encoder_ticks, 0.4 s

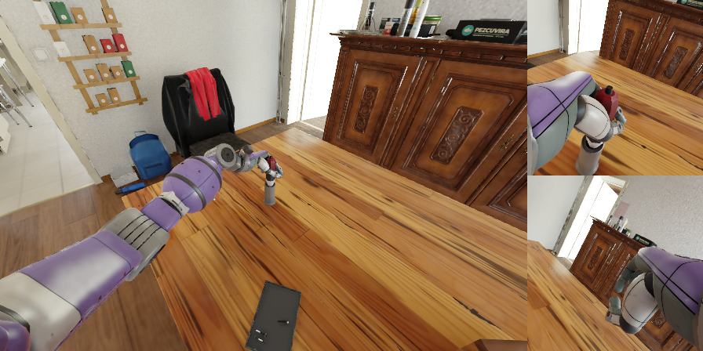R joints 29 60 12 121 49 -52 27, 539 -350 303, 51 12 -85, 86 0 52, 1, tips 18 35 107, 18 59 108, 6 43 74, -10 40 66. L joints 71 26 -26 56 71 -45 18, 712 175 135, 15 -73 -67, -98 -18 -3, 0, tips 16 -41 123, 23 -49 125, 5 -43 120, -10 -44 55. Torso joints 432. Base. Head 20 38. Camera 167 30 567, 74 27 -62, 34 -94 0
2380,2734,2188,3424,2606,1454,2350,1,18,35,107,18,59,108,6,43,74,-10,40,66,2861,2342,1750,2690,2858,1540,2251,0,16,-41,123,23,-49,125,5,-43,120,-10,-44,55,432,0,0,2048,2277,2480

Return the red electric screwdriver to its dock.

2379,2734,2190,3424,2607,1454,2349,2,18,35,106,19,60,108,6,43,74,-10,40,66,2849,2352,1752,2713,2855,1537,2262,0,13,-67,111,21,-39,121,4,-25,105,-10,-43,56,432,0,0,2048,2277,2480
